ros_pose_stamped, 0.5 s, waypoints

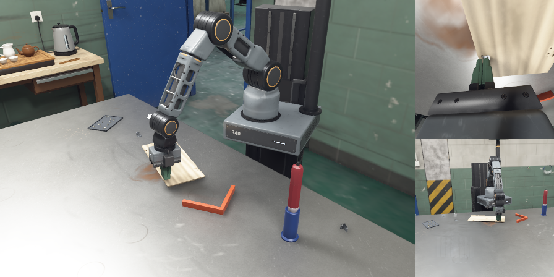R 481 -173 791, 2 -4 -100, -81 59 -4, 0. Base. Camera 1324 463 1477, -77 -43 -47, -48 88 -2
pose: {position: {x: 0.4813, y: -0.1729, z: 0.7915}, orientation: {x: -0.452, y: 0.892, z: -0.021, w: 0.000}}
gripper: {position: 0.0000}
base: {forward: 0.0000, left: 0.0000, turn_left: 0.000}

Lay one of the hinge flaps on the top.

pose: {position: {x: 0.4806, y: -0.1695, z: 0.7875}, orientation: {x: -0.451, y: 0.892, z: -0.017, w: 0.001}}
gripper: {position: 0.0110}
